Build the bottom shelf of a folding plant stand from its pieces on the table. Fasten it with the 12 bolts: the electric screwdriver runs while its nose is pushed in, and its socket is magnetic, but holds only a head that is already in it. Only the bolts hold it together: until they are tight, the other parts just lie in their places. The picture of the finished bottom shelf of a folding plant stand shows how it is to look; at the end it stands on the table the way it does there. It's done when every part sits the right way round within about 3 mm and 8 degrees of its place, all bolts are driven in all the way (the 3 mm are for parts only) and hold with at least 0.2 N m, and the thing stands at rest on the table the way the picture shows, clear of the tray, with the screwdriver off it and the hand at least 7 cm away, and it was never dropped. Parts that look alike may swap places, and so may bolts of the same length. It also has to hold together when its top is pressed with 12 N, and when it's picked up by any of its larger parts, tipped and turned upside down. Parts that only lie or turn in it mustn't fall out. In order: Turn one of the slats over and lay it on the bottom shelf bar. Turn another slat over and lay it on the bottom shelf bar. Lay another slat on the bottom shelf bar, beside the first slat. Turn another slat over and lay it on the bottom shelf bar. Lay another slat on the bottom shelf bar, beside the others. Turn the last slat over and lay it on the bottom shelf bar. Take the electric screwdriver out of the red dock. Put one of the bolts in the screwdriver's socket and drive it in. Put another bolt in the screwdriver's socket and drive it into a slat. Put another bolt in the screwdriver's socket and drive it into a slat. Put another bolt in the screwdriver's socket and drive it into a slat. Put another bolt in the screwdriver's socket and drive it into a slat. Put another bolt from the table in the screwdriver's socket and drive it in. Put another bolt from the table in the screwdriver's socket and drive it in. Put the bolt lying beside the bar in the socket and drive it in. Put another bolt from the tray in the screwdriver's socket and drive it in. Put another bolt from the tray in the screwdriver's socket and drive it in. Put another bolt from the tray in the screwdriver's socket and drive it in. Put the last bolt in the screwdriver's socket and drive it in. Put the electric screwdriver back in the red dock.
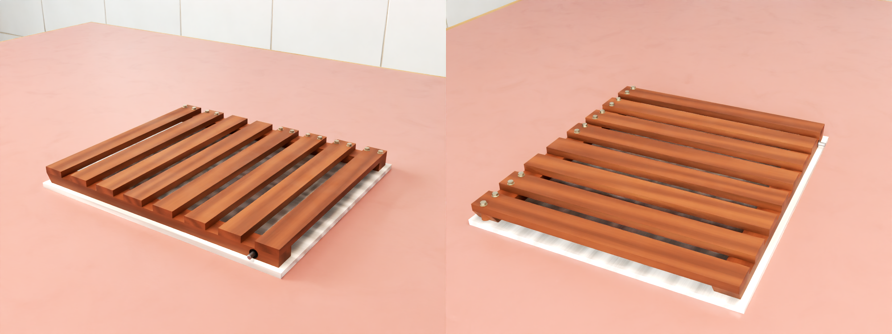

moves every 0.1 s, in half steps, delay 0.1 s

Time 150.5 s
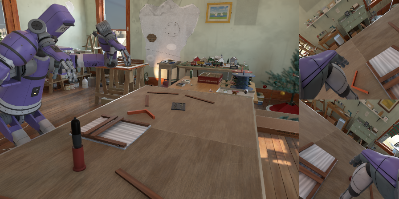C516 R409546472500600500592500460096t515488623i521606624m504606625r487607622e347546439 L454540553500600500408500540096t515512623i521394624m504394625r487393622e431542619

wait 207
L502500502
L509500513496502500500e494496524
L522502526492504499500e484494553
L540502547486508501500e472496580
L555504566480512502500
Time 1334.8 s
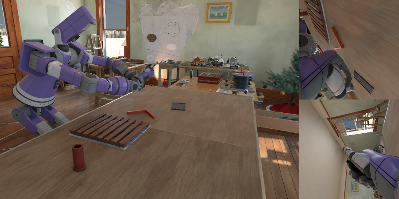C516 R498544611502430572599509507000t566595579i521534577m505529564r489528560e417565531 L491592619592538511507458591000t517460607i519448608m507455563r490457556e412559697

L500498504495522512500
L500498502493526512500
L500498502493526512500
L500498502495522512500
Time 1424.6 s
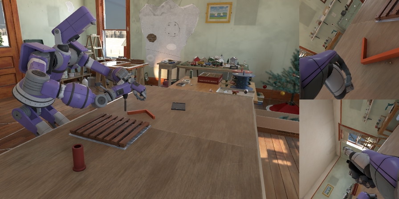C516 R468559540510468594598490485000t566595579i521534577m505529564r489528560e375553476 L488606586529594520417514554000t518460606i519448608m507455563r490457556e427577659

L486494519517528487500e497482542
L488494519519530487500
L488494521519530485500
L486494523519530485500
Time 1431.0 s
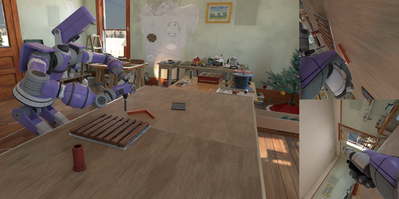C516 R468559540510468594598490485000t566595579i521534577m505529564r489528560e375553476 L477597614591540491524464590000t518460606i519448608m507455563r490457556e408551703

R510480529504496500500
R520472558510492503500
R526466580514490503500e554506528
R531466593516488503500
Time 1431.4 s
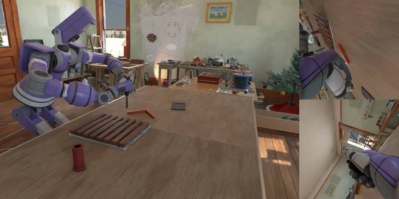C516 R469556544508465593599490488000t566595579i521534577m505529563r489528560e379554478 L477597614591540491524464590000t518460606i519448608m507455563r490457556e408551703

R533464593516488503500
R535464591516488503500
R537466589516488503500
R535466593516488503500e565508565
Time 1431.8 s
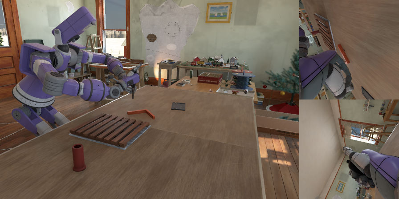C516 R477547566499452588600494497000t566595579i521534577m505529563r489528560e393557487 L477597614591540491524464590000t518460606i519448608m507455563r490457556e408551703

R533466597516488503500
R533466595516488503500
R535468593516488505500
R533464593516488505500
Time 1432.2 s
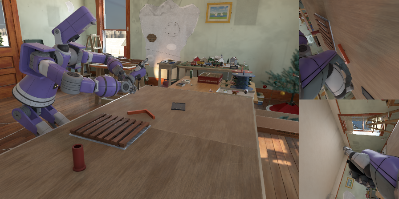C516 R483541584493443582600495506000t566595579i521534577m505529563r489528560e407559503 L477597614591540491524464590000t518460606i519448608m507455563r490457556e408551703

R531468591516490503500e545496590
R528478584514490503500
R519496572512492503500 Li504516488
R508518553
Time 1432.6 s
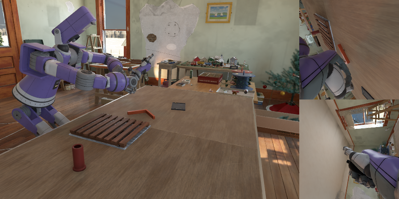C516 R490534603487433573599496514000t566595579i521534577m505529563r489528560e417558522 L477597614591540491524464590000t518460606i519448608m507455563r490457556e408551703

R499532534502500502500
R496536522 Li504515488
R497526512
R498514506
